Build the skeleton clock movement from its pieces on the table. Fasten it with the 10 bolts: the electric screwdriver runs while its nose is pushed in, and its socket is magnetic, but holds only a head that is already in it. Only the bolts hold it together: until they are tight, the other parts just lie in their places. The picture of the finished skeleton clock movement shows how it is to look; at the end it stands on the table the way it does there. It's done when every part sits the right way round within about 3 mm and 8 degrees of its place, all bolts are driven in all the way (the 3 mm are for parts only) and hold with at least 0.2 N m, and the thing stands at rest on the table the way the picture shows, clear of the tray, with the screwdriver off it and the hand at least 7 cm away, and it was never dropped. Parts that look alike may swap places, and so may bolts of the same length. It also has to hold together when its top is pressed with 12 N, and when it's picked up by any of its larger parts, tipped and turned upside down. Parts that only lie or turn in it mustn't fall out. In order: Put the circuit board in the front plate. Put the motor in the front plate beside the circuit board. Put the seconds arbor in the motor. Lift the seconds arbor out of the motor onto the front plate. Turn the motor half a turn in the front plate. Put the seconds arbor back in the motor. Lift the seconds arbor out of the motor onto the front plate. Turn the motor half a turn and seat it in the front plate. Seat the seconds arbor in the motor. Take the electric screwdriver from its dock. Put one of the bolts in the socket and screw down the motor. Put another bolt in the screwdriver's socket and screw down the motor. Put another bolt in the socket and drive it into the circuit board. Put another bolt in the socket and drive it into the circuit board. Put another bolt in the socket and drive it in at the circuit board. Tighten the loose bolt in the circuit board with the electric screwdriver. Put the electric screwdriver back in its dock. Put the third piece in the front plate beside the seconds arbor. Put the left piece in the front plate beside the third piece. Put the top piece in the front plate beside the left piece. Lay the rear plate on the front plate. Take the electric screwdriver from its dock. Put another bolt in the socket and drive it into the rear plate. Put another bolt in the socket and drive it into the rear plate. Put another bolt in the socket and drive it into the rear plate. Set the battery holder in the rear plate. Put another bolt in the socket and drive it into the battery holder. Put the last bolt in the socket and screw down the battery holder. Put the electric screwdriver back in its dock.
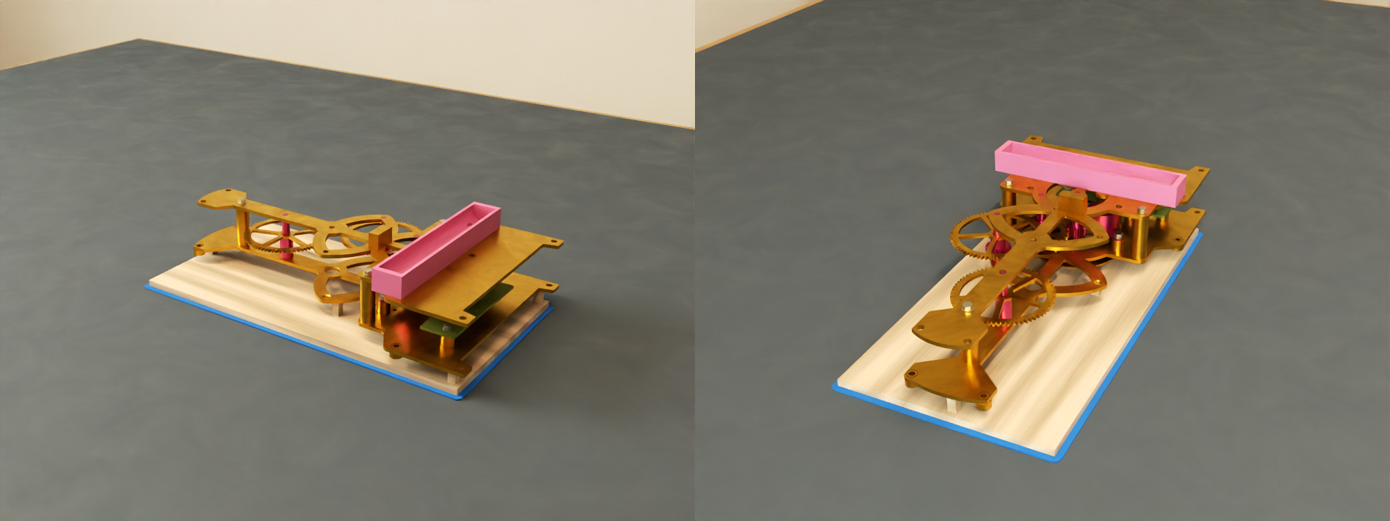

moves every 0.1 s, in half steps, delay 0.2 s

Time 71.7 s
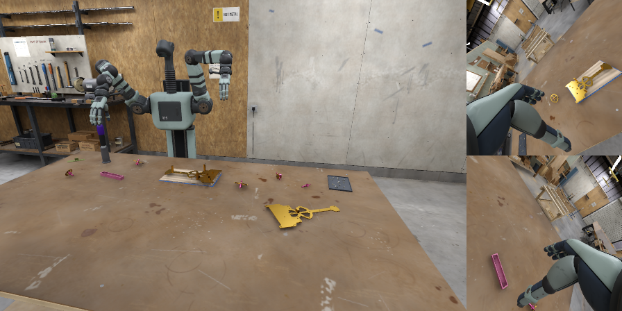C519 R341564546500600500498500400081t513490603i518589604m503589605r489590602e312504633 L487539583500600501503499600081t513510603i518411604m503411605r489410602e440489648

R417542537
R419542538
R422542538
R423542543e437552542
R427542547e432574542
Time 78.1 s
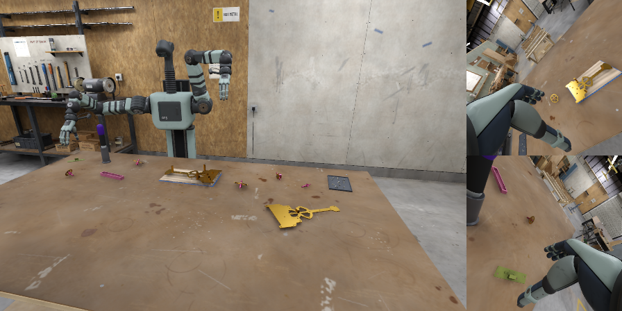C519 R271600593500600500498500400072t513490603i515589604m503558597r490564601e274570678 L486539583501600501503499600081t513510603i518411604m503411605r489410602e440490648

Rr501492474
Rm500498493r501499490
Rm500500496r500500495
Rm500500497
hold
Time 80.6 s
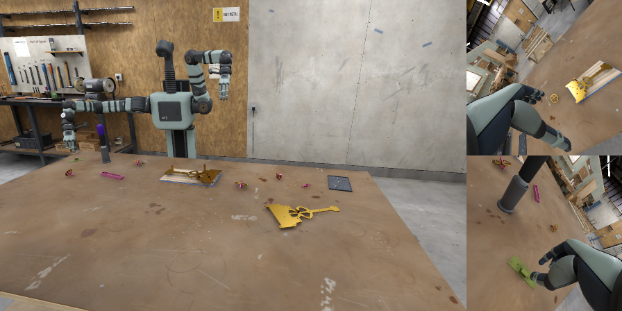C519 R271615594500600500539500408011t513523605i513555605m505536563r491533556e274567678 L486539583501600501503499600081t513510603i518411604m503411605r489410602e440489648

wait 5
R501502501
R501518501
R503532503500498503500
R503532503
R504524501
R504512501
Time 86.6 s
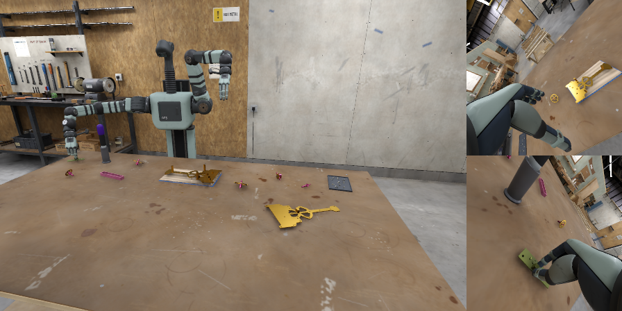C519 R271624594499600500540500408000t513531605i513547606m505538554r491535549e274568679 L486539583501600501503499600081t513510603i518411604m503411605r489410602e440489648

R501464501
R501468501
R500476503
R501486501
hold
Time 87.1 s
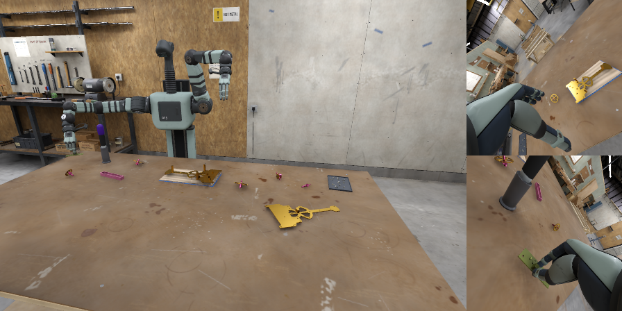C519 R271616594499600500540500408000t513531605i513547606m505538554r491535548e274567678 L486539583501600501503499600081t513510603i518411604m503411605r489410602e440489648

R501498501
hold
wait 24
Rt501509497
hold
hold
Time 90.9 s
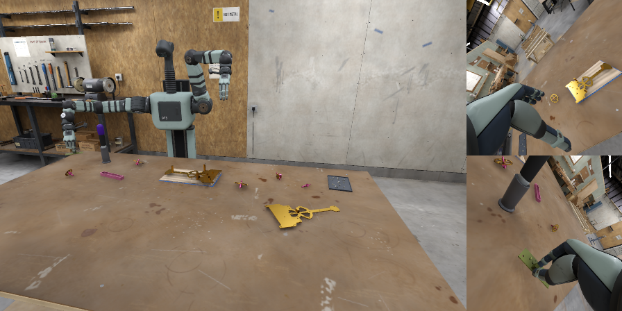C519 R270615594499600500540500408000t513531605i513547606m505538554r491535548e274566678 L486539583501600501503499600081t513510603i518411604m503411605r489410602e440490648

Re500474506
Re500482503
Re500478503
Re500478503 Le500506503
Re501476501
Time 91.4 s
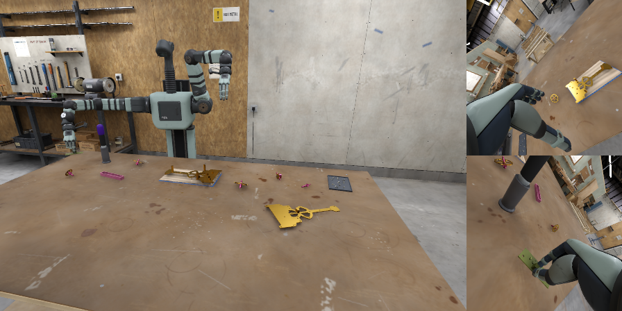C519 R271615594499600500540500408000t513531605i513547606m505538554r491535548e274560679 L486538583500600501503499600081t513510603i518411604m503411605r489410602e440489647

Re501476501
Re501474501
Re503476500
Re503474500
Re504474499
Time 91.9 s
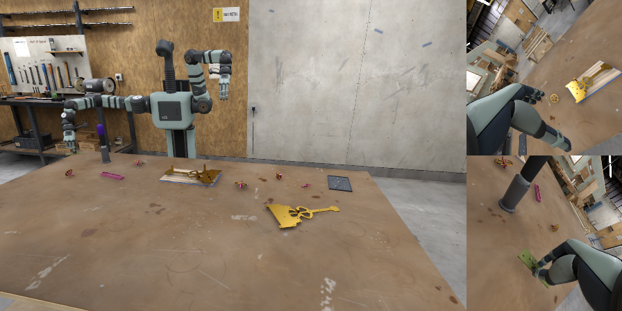C519 R271615594499600500540500408000t513531605i513547606m505538554r491535548e274553680 L486539583501600501503499600081t513510603i518411604m503411605r489410602e440489648

Re504470496
Re504468496
Re506466494
Re507468493
Re508468491
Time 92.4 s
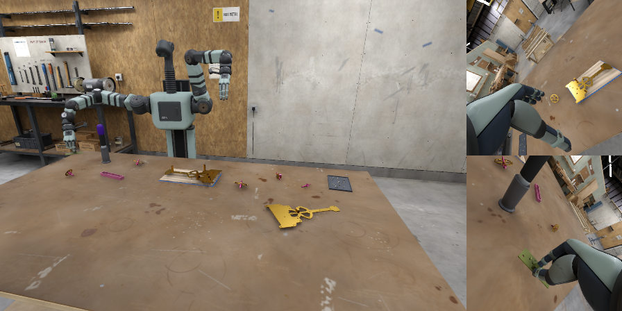C519 R271615594499600500540500408000t513531605i513547606m505538554r491535548e275545679 L486539583500600501503499600081t513510603i518411604m503411605r489410602e440489648

Re508466489
Re510464487
Re510462484
Re511464483
Re512466479
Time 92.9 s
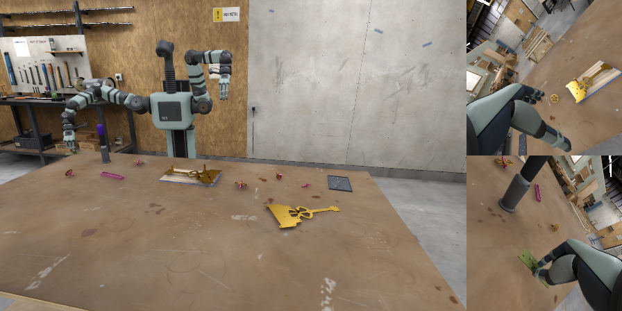C519 R271615594499600500540501408000t513531605i513547606m505538554r491535548e278535676 L486539583500600501503499600081t513510603i518411604m503411605r489410602e440489648

Re514466477
Re514466474
Re515468473
R501484501499500499500e514472483 L499500499500502500500
R503464503 L494498492500506500500
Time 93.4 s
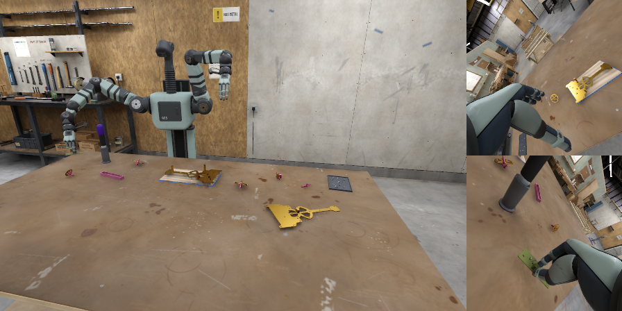C519 R271615594499600500540501408000t513531605i513547606m505538554r491535548e281526669 L486539583501600501503499600081t513510603i518411604m503411605r489410602e440489648

R501440504 L487498485500510500500
R503422506 L483502478500514500500
R501408504 L478502471499516501500
R497406500 L474500467499516501500
R496402499 L472498465500518500500
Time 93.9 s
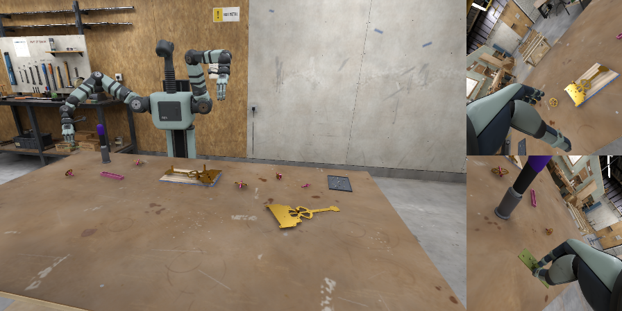C519 R271601594499600499540500408000t513531605i513547606m505538554r491535548e287517673 L483539578501600501512499599081t513510603i518411604m503411605r489410602e442490646

R499402501 L471498464500518500500
R503400503 L472500465499518501500
R503400503 L474500467499518501500
R504412501 L478500471500516500500
R504430501 L481500476500512500500
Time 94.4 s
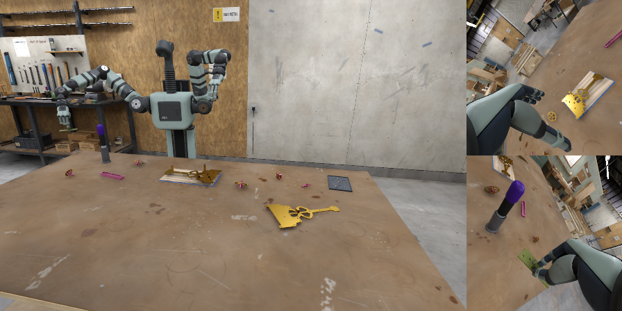C519 R270575594499600500540500408000t513531605i513547606m505538554r491535548e295508676 L474539568500600501528499596081t513510603i518411604m503411605r489410602e445490641

R504450501 L487500485499508501500
R503462500 L490500490499506501500
R503478500 L496500496499504499500
R503490500
hold
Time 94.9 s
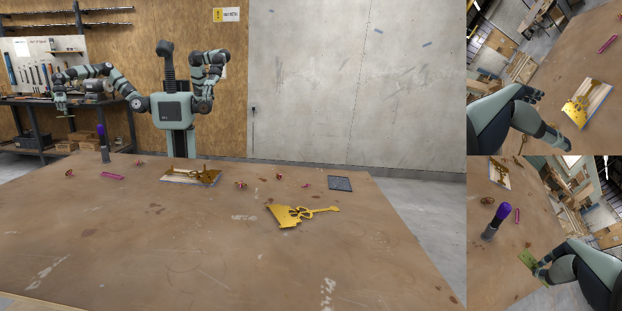C519 R270560594499600500540500408000t513531605i513547606m505538554r491535548e299505676 L470539563500600501537499593081t513510603i518411604m503411605r489410602e447491638

hold
Rt500508497
hold
hold
hold
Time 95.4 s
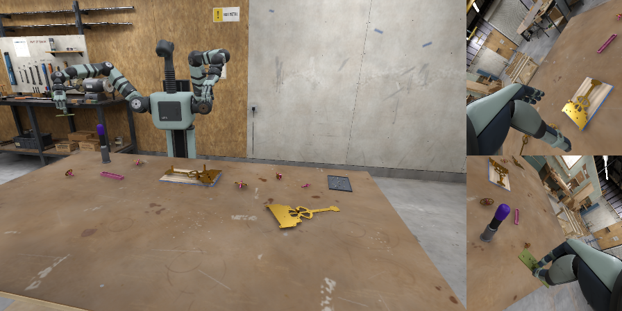C519 R271559594499600500540500408000t512531604i513547606m505538554r491535548e299505676 L470539563501600500537499593081t513510603i518411604m503411605r489410602e447491638

Rt501508498 B500503500
B502510500
Rt502508498 B504521500
B506533500
L511504500500500503500 B508543500
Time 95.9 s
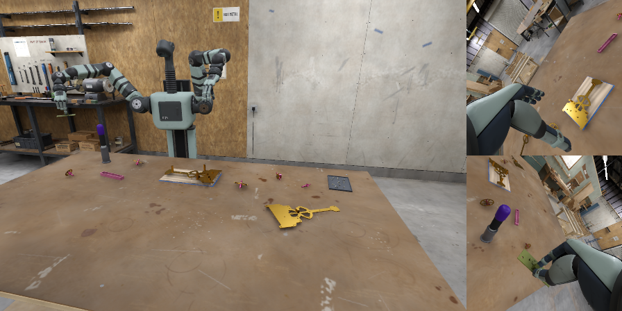C519 R274560593500600500540500408000t512531605i513547606m505538554r491535548e303505675 L473538562502600500537499593081t513510603i518411604m503411605r489410602e452491637

Ri501492497 B510552500
B511558500
B511562500
B512564500
B512565500
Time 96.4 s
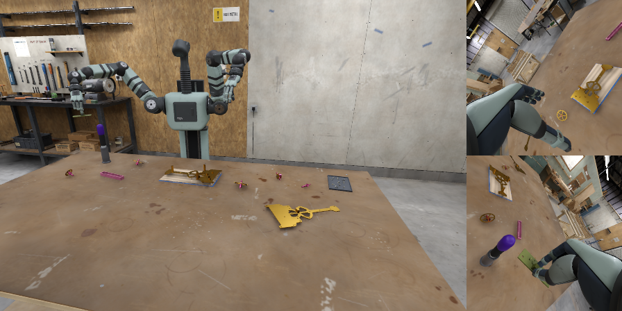C519 R307559586499600500540500408000t512531605i513547606m505538554r491535548e331505670 L506539555501600500537500593081t513510603i518411604m503411605r489410602e480491631

B511562500
B510558501
B510553501
B509545500
B507535500
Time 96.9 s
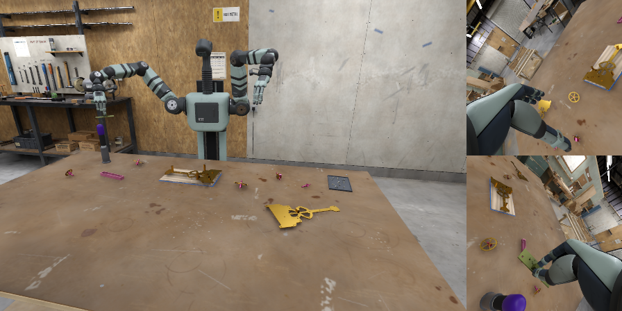C519 R339559579499600500540500408000t512531605i513547606m505538554r491535548e363505663 L538539549500600500537500593081t513510603i518411604m503411605r489410602e512491625

B504524500
R496502504500500500500 B502513500
hold
hold
R496500501
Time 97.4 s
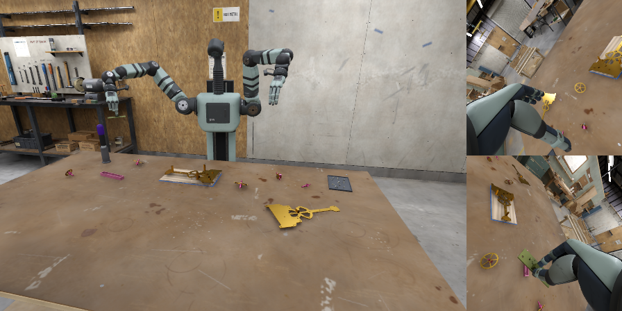C519 R348559578499600500540500408000t512531605i513547606m505538554r491535548e375505660 L547539547500600500537500593081t513510603i518411604m503411605r489410602e523491622

hold
hold
L506500503
hold
hold
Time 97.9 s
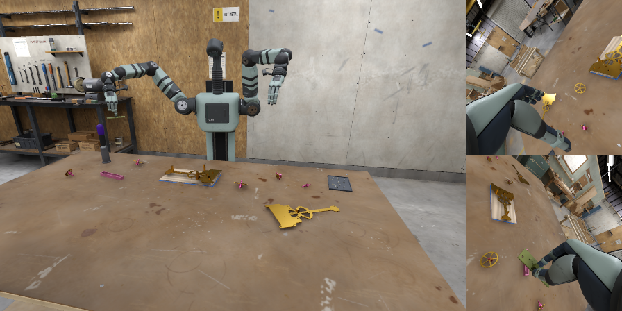C519 R347559578499600500540500408000t512531605i513547606m505538554r491535548e375505660 L546539547500600500537500593081t513510603i518411604m503411605r489410602e523491622

Rt501509497
hold
hold
hold
hold
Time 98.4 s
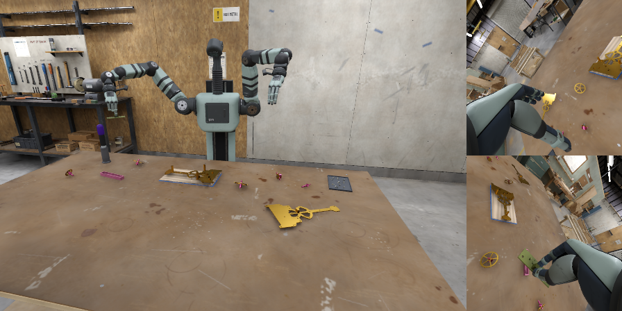C519 R347559578499600500540500408000t512532605i513547606m505538554r491535548e375505660 L546539547501600500537500593081t513510603i518411604m503411605r489410602e523491622

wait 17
Rt502508497
hold
hold
hold
Rt501508498
hold
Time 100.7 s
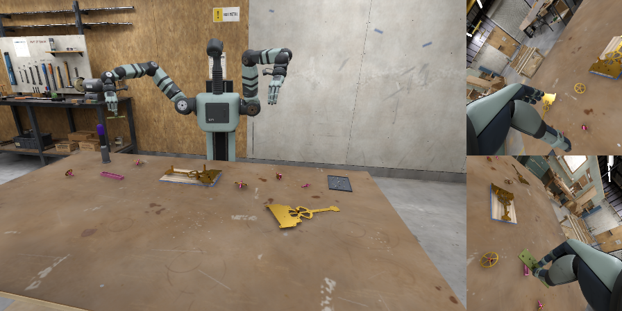C519 R347559578499600500540500408000t513531604i513547606m505538554r491535548e375505660 L546539547501600500537500593081t513510603i518411604m503411605r489410602e523491622

hold
hold
hold
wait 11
R504510499497502494500 L500504500
R508526494494506486500 L496514499
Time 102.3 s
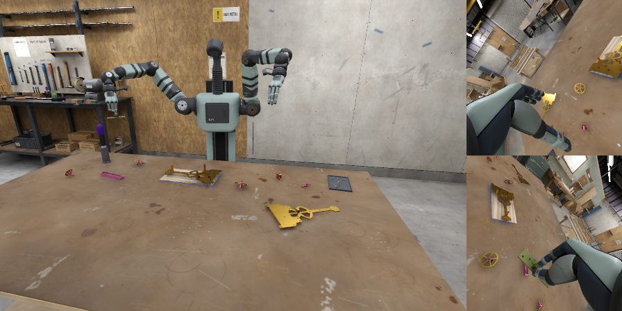C519 R347559578499600500540500408000t513531605i513547606m505538554r491535548e375505660 L546539547501600500537500593081t513510603i518411604m503411605r489410602e523491622

R512552487490510476500 L486526495497500500500
R519574480484512468500 L477536492494500500500
R532584472484512462500 L473542491
R546582467487508462500 L471546489496500499500
R559572459491502469500 L474548486494500500500
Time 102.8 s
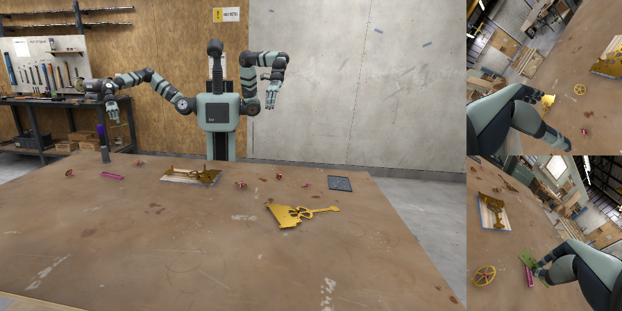C519 R352575572523597488530482406000t513531605i513547606m505538554r491535548e363519664 L541546545500600498537502593081t513510603i518411604m503411605r489410602e517493620

R564562453494498475500 L476552488494500500500
R567554451497494477500 L476552488494500500500
R571552449498492479500 L473550488e480510489
R574546452498490482500 L473550488494500500500e494502497
R576538456497488486500e475596457 L474548489e500500500
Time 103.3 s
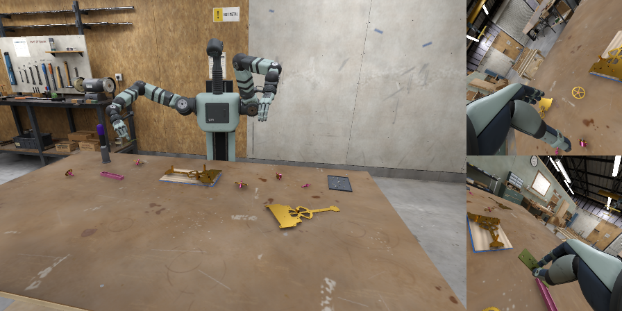C519 R369592559546587485526470408000t513531605i513547606m505538554r491535548e353537656 L533560541501600494537506593081t513510603i518411604m503411605r489410602e510496617

R583532457498484490500 L476546491494500500500e500502497
R590528459498480493500 L473544491494500500500e503502497
R594524460501478496500e508606422 L473546488494500500500e510500496
R597520460500478497500 L474548486e517500491
R600514460499478499500e524544415 L473548488494500500500e521500487
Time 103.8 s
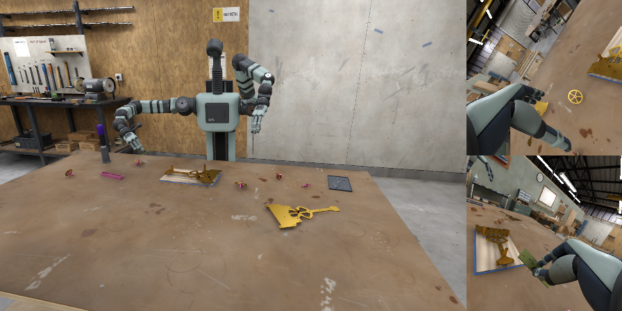C519 R391601547556582492537467413000t513531605i513547606m505538554r491535548e349566640 L525573537501599489537510592081t513510603i518411604m503411605r489410602e511496616

R597518463500478500500e528520416 L471548489e514504483
R597510466497476506500 L471546489494500500500e511510477
R601504470496474510500e539506413 L471544486494500500500e509514476
R606498471493472513500 L473546488494500500500e511514471
R603494471492472514500 L471546489494500500500e511516469
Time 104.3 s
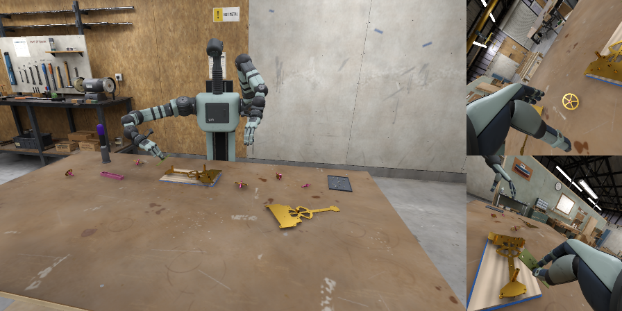C519 R421605535553584505559467426000t513531605i513547606m505538554r491535548e357573617 L517588532501599484537515592081t513510603i518411604m503411605r489410602e515497612

R603494474493472516500 L472548492494500500500
R601494475493470519500 L472550492e504524465
R604492481489470523500 L471550489496502499500
R611492485485468530500 L474548486494500500500e505530460
R613490486482466536500 L474548489494500500500e512530462
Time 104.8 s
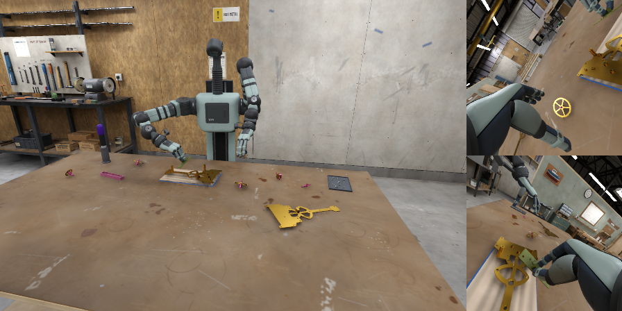C519 R445604529538592511580474446000t513531605i513547606m505538554r491535548e375568594 L509600529501598480538518591081t513510603i518411604m503411605r489410602e516503603

R613486489480466539500 L474548492494500500500
R599488492479470536500 L477542492494500500500
R575494497484476529500 L479532493
R547506500490484519500e569484483 L483524495497500500500e497524477
R523520502495492509500 L487518496
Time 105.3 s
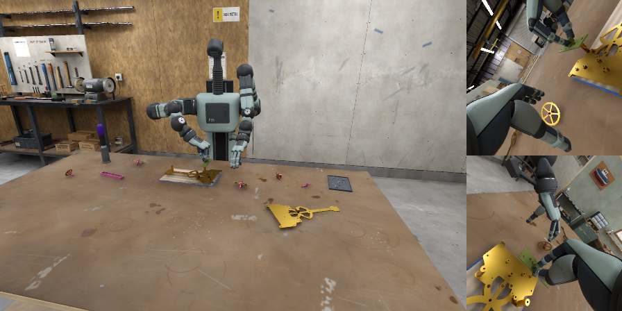C519 R471603525505600502597496474000t513531605i513547606m505538554r491535548e403553579 L503612526501597476537522590081t513510603i518411604m503411605r489410602e514510595

R507522504 L491512497e508514486
R500510503
L500500503
hold
hold
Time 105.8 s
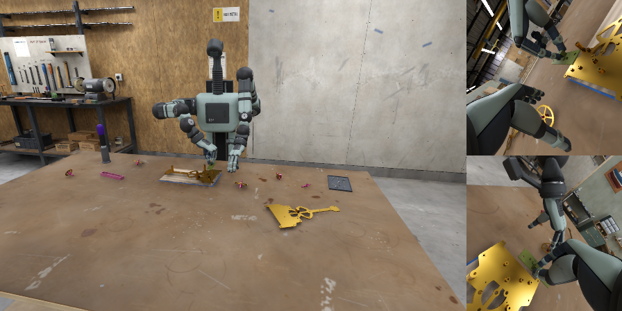C519 R474606525501600500598499478000t513531605i513547606m505538554r491535548e407555578 L501615525501597476537522590081t513510603i518411604m503411605r489410602e515513593

hold
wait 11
R497502506
R493508510
R492518511
R495530509
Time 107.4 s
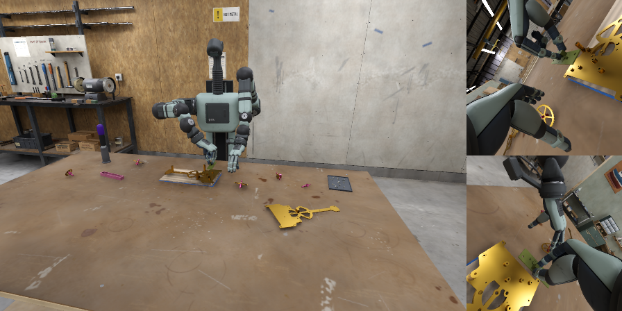C519 R473607525501600500597499478000t513531605i513547606m505538554r491535548e405555578 L501615525501597476537522590081t513510603i518411604m503411605r489410602e515513593

R497538506
R499536501
R501528501
R503520503
R504512504
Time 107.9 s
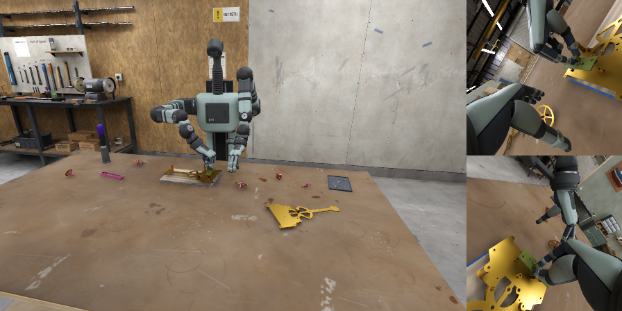C519 R472616526501600500597499478000t513531605i513547606m505538554r491535548e404560578 L501615525501597476537522590081t513510603i518411604m503411605r489410602e515513593

R503504503
hold
hold
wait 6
Rt500509497
hold
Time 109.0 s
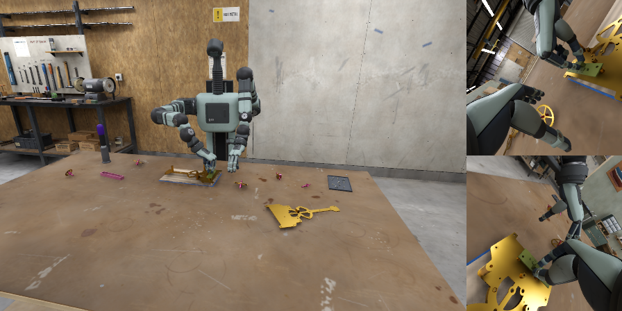C519 R473618526501600500597499478000t513531605i513547606m505538554r491535548e404561578 L501615525501597476537522590081t513510603i518411604m503411605r489410602e515513593

hold
hold
Rt501508497
hold
hold
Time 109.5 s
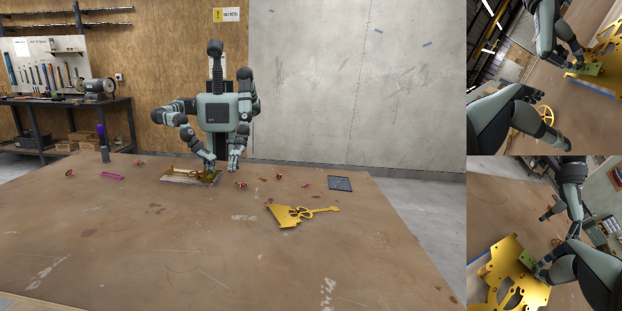C519 R473618526501600500597499478000t512531604i513547606m505538554r491535548e404561578 L501615525501597476537522590081t513510603i518411604m503411605r489410602e515513593

hold
hold
Rt502509498
hold
hold
hold
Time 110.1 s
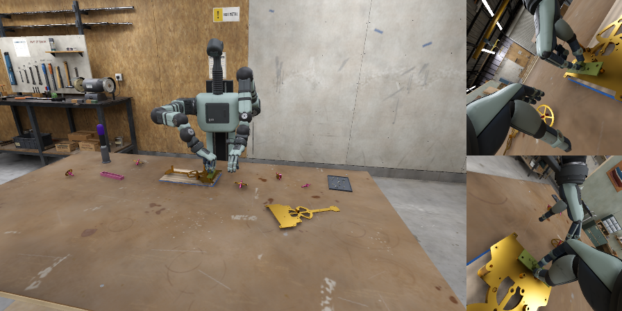C519 R473618526501600500597499478000t512531605i513547606m505538554r491535548e404561578 L501615525501597476537522590081t513510603i518411604m503411605r489410602e515513593

hold
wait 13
R499498501500502500500
hold
R497500503500504500500
R499500504500506500500
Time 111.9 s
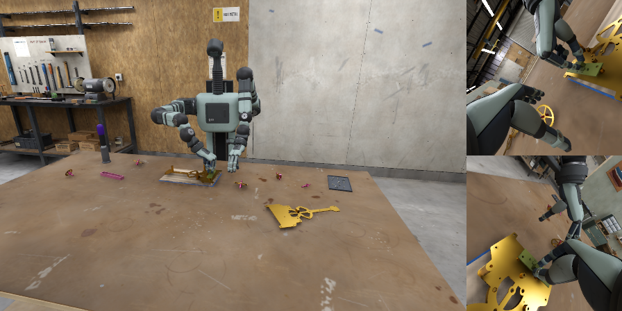C519 R473618526501600500597499477000t513532605i513547606m505538554r491535548e404561578 L501615525501597476537522590081t513510603i518411604m503411605r489410602e515513593

R499502504
R500504503t501509497
R499504501
hold
R500500503
